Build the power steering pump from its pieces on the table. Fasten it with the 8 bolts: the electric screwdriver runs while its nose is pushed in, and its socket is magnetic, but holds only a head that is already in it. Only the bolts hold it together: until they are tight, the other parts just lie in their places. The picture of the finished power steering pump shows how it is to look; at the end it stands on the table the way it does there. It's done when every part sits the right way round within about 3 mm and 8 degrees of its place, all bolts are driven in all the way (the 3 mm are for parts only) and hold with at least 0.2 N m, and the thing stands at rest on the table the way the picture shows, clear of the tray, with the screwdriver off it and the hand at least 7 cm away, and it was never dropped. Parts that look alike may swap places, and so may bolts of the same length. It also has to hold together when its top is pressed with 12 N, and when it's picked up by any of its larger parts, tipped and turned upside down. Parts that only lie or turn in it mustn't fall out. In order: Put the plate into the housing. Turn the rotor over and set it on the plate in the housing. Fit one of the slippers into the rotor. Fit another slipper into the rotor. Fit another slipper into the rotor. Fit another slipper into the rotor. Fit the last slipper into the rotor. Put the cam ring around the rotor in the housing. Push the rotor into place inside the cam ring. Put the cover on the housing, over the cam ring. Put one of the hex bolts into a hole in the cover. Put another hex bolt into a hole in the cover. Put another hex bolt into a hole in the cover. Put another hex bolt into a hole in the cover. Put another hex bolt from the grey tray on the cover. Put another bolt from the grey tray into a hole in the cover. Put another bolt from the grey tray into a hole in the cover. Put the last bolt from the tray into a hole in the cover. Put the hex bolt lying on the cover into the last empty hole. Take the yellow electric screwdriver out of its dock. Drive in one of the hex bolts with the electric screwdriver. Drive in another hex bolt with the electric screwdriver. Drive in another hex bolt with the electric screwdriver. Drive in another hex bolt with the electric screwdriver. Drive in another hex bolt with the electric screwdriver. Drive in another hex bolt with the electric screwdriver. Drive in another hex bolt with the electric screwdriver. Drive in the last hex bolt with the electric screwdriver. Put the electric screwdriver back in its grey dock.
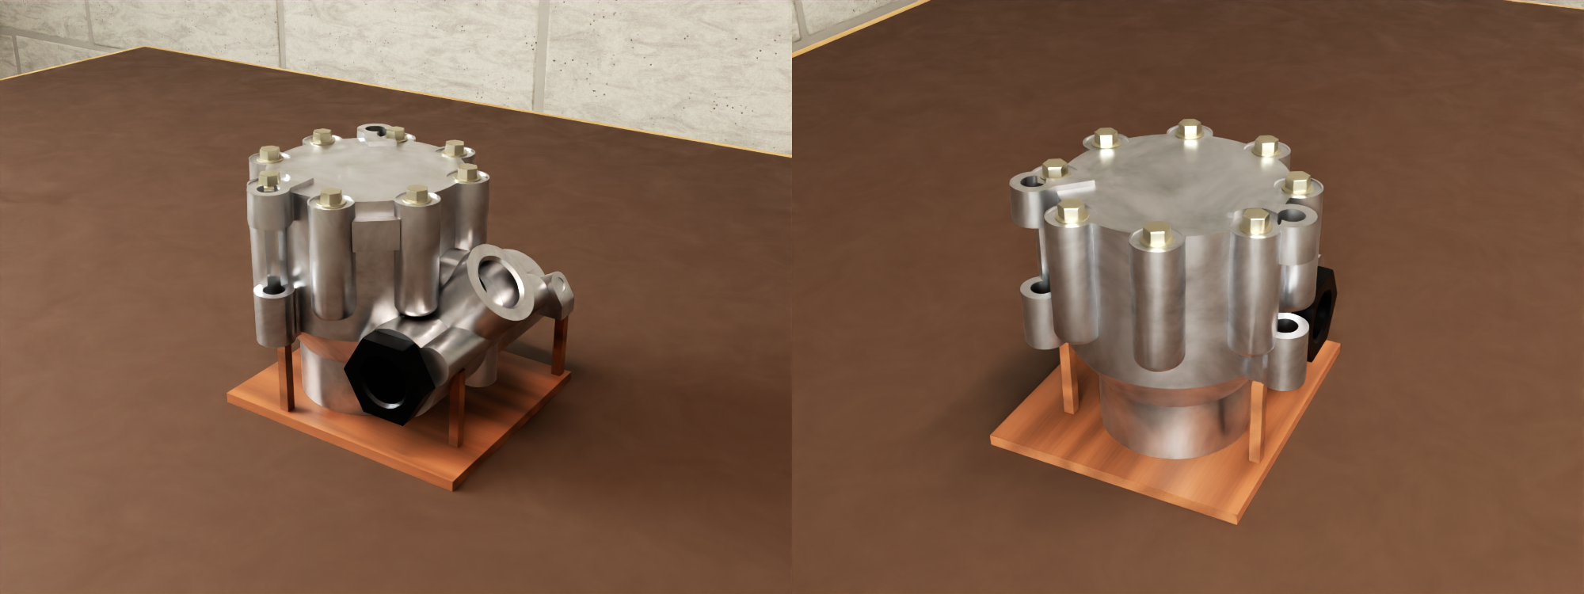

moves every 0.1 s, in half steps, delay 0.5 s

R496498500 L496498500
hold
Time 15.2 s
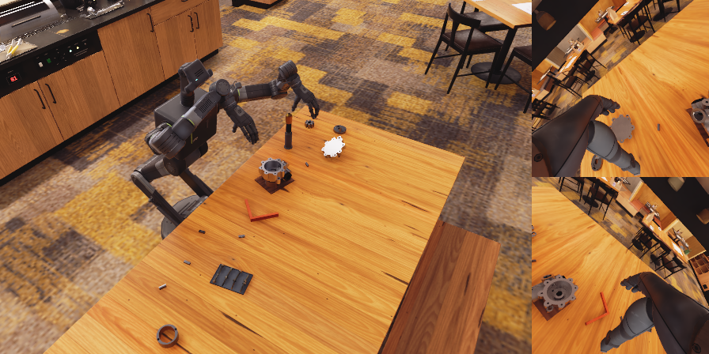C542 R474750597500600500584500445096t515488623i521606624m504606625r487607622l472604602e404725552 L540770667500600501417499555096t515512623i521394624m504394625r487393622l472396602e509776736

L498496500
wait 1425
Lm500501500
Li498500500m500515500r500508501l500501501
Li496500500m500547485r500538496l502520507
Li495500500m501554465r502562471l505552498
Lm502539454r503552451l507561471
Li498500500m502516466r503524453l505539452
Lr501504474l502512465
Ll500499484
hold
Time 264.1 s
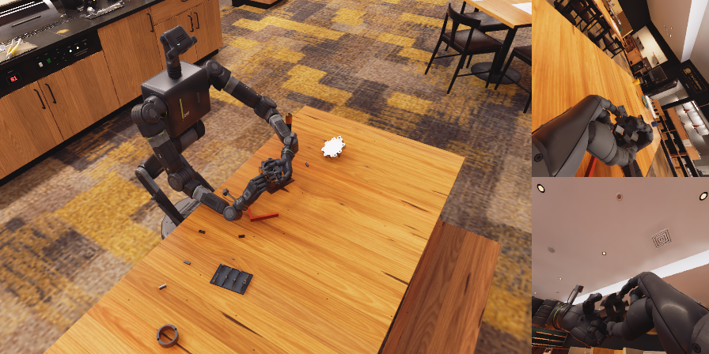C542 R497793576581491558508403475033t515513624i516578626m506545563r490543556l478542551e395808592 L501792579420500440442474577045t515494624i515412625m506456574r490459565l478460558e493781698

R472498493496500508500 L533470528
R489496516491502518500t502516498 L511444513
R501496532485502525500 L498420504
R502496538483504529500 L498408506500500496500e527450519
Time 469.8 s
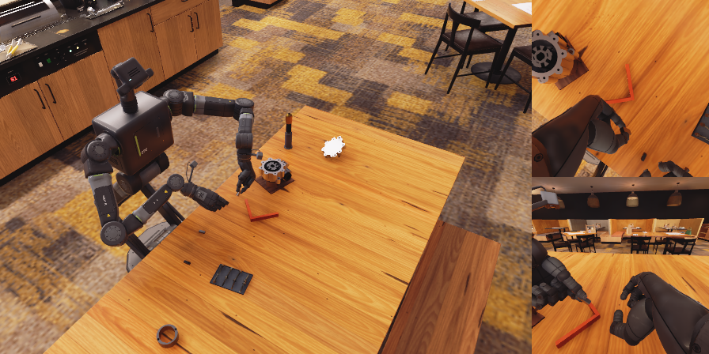C542 R450800548555576534572477434010t517529606i518565608m507544574r490540565l479539559e348791495 L468801567452567444440428466000t515465624i516443626m507456564r490458557l479459552e467760664

R482488493484462501500e477442469 L527496557515524475500
R482494493484462501500 L529494557515526475500
R482496493484462501500 L529494557517526475500
R482496491484462501500 L529494557517526475500
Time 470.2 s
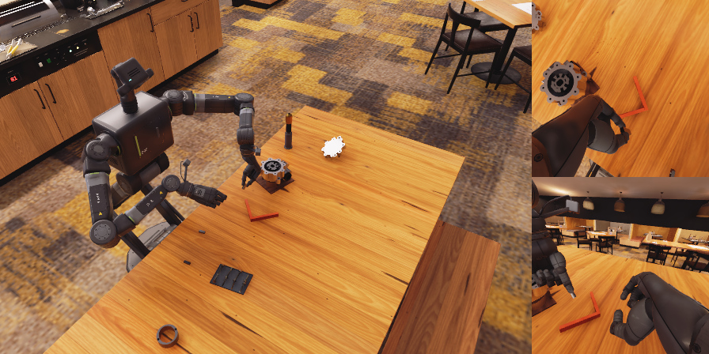C542 R447794547546581538586471457010t517529606i518565608m507544574r490540566l479539560e344780487 L474801578455579459424442471000t515465624i516443626m507456564r490458557l479459552e467755670

R482496493482462501500 L527494555515526475500
R482496493482462501500 L527496555515526475500
R482498495482460501500 L527494555515524475500e484484541
R482498495484460501500 L525494555515524477500
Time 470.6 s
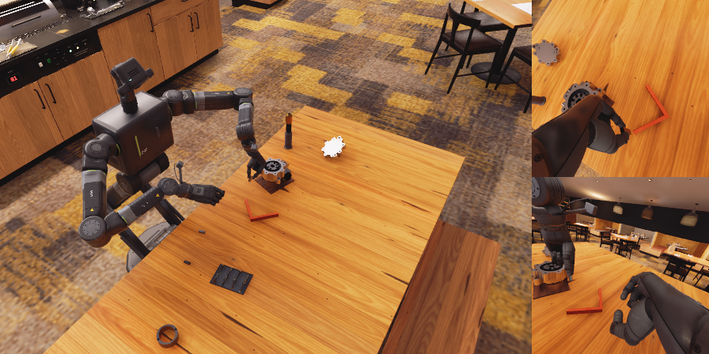C542 R443792546535585539594469484010t517529606i518565608m507544574r490540566l479539560e340769482 L480801590463590475411458480000t515465624i516443626m507456564r490458557l479459552e465753677

R482498495484462501500 L523492557515526477500
R480500497484462501500 L521498555515524477500
R480498497482460501500 L522504549513522479500
R482496497482460501500 L516514537511516484500
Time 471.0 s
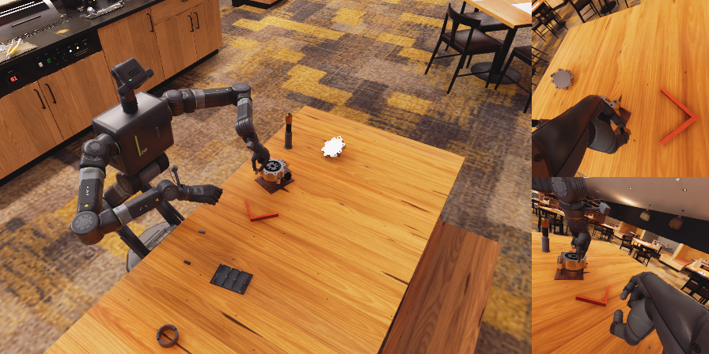C542 R440792544525590536594469512010t517529606i518565608m507544574r490540566l479539560e339760479 L486800601476597491403476493000t515465624i516443626m507456564r490458557l479459552e463751684

R482494495482462501500 L511528521
R480500495482462501500 L504530506502504496500
R480510495482462501500 L500518502
R480528495482462501500 L498504500
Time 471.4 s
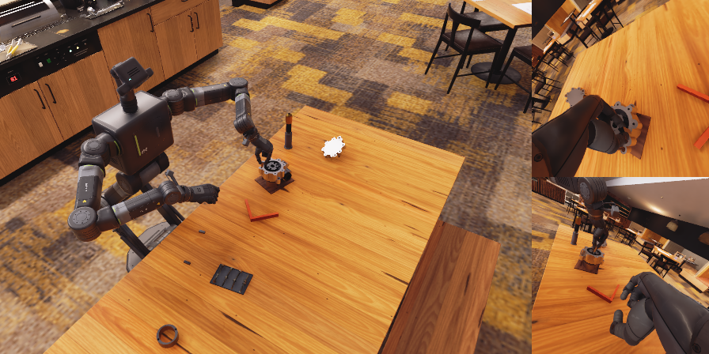C542 R436792543515594531588473539010t517529606i518565608m507544574r490540566l479539560e340756479 L492800613492600504401491508000t515465624i516443626m507456564r490458557l479459552e458749693

R480550493482462501500
R480574493484462503500
R482594493484462503500e522530509
R484606495484464501500
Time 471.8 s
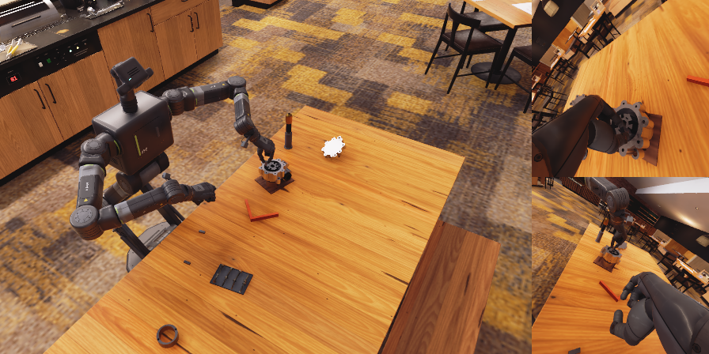C542 R432793542508597522575480563010t517529606i518565608m507544574r490540566l479539560e343756480 L494805616497600508401496513000t515465624i516443626m507456564r490458557l479459552e457750695

R486608499484466501500
R486602499486470501500
R488594499490480500500
R490578498494490498500e505528512
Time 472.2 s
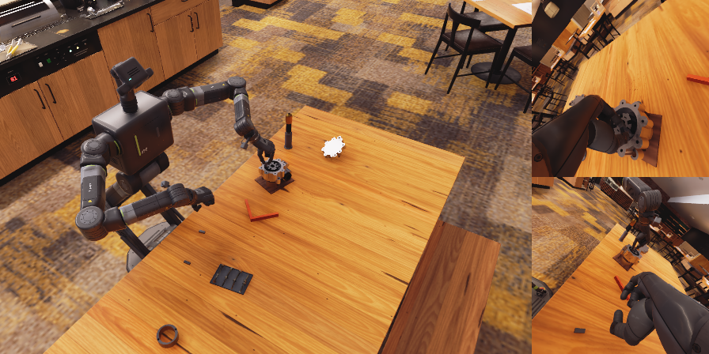C542 R428804540502599512556489582010t517529606i518565608m507544574r490540566l479539560e347760481 L494806617498600508401497513000t515465624i516443626m507456564r490458557l479459552e457751695

R492562498
R494542498
R496520502500500500500
hold
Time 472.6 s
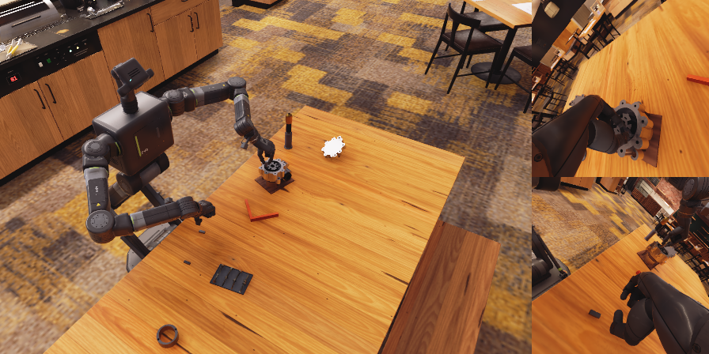C542 R426825539499600502537498593010t517529606i518565608m507544574r490540566l479539560e351768484 L494806616497600507401497513000t515465624i516443626m507456564r490458557l479459552e457751695

hold
R498498500
hold
hold
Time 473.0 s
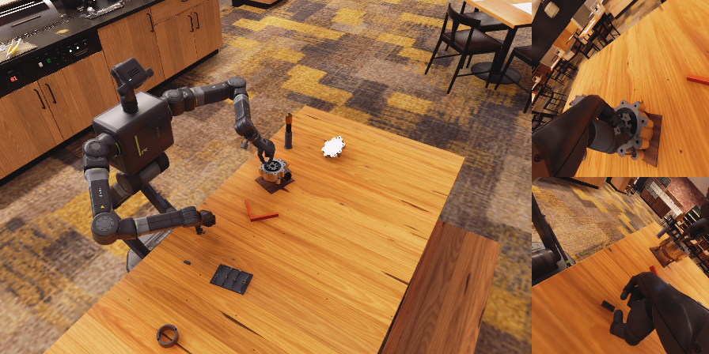C542 R425837539500600501534499594010t517529606i518565608m507544574r490540566l479539560e351772486 L494806616497600507401496513000t515465624i516443626m507456564r490458557l479459552e457751695

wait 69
L496498500498498500500
L496502498498496498500
L498504498
L498506498
L498504500
L496504500
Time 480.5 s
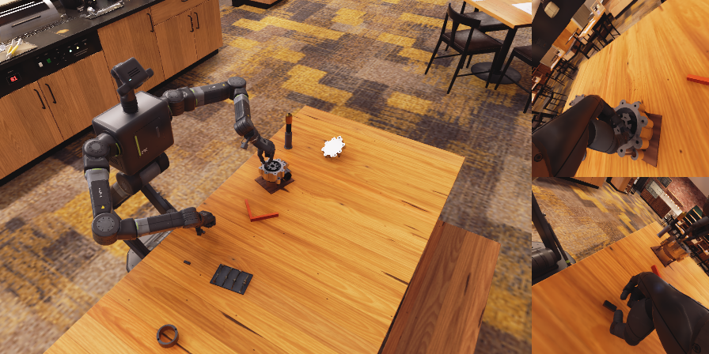C542 R425837539500600501534499594010t517529606i518565608m507544574r490540566l479539560e351772486 L494806616497600507401496513000t515465624i516443626m507456564r490458557l479459552e457751695

L498500500500498500500
L498498502500496500500
L498498502500494498500
L498498504500490498500
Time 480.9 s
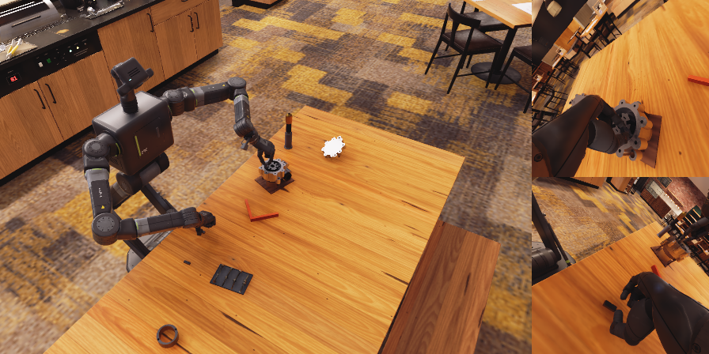C542 R425837539500600501534499594010t517529606i518565608m507544574r490540566l479539560e351772486 L494807616498600507401497512000t515465624i516443626m507456564r490458557l479459552e457751695

L496498502500484498500
L498496502500478498500
L498498500500476498500e513498479
L498498500502474498500
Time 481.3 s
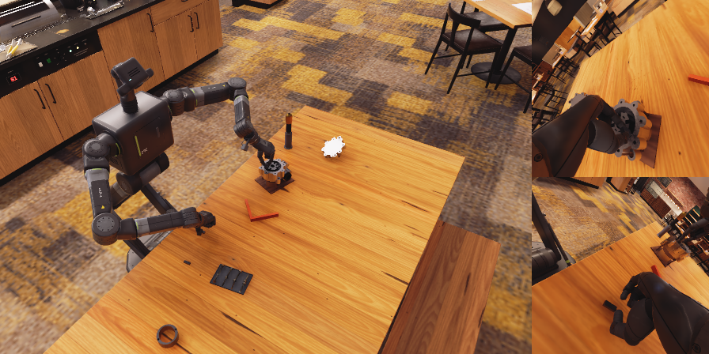C542 R425837539500600501534499594010t517529606i518565608m507544574r490540566l479539560e351772486 L494808616498600507401497510000t515465624i516443626m507456564r490458557l479459552e457752695

L498496500502476498500
L498494500502478498500
L500496502500480498500
L500498502500480498500
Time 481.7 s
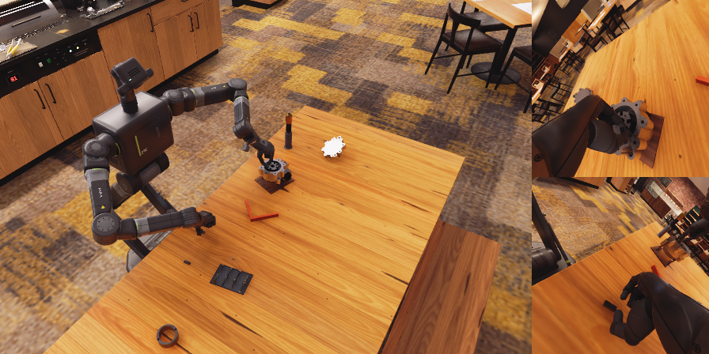C542 R425837539500600501534499594010t517529606i518565608m507544574r490540566l479539560e351772486 L494808617499600506400499498000t515465624i516443626m507456564r490458557l479459552e459752692

L500498502500480500500
L500498500502482500500
L500498498502488500500
R498498500 L498498500500494498500
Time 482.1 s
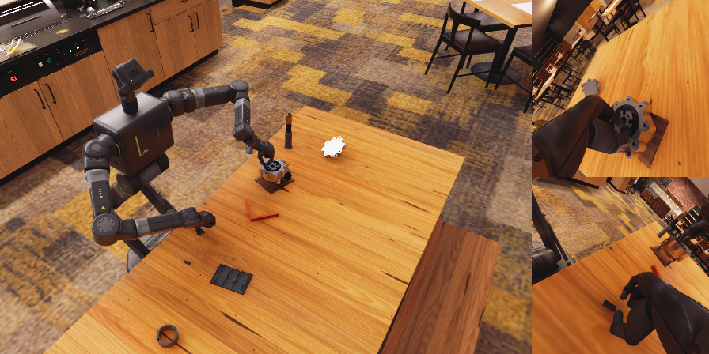C542 R425837539500600501534499594010t517529606i518565608m507544574r490540566l479539560e351772485 L494807617499600507402500483000t515465624i516443626m507456564r490458557l479459552e461752688

hold
hold
hold
hold
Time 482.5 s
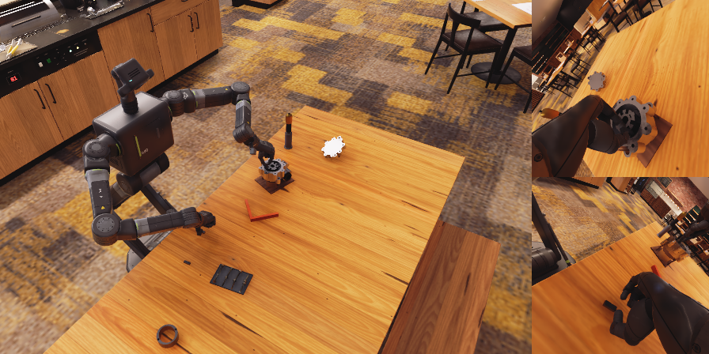C542 R425837539500600501534499594010t517529606i518565608m507544574r490540566l479539560e351772485 L495808617498600507405500470000t515465624i516443626m507456564r490458557l479459552e462753685

hold
Lt500492498
hold
hold
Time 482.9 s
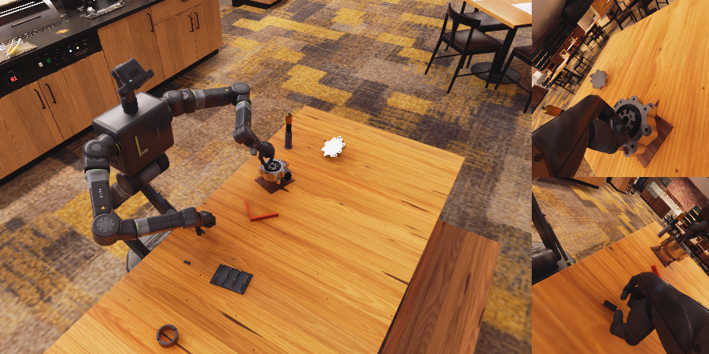C542 R425837539500600501534499594010t517529606i518565608m507544574r490540566l479539560e351772485 L495808617499600507405501469000t515465624i516443626m507456564r490458557l479459552e462753685

hold
hold
hold
hold
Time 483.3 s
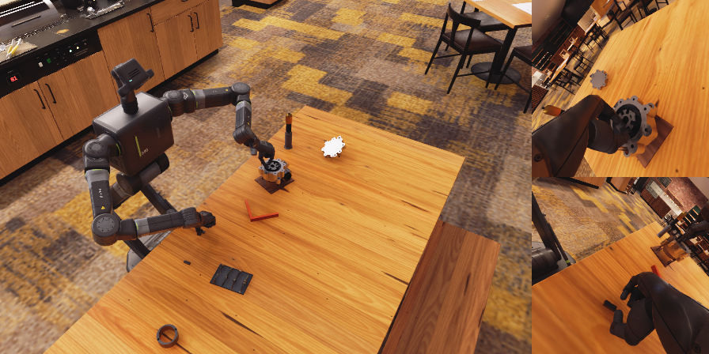C542 R425837539500600501534499594010t517529606i518565608m507544574r490540566l479539560e351772485 L495808617499600507405501469000t515464624i516443626m507456564r490458557l479459552e462753685

hold
hold
hold
hold
Lt501493497
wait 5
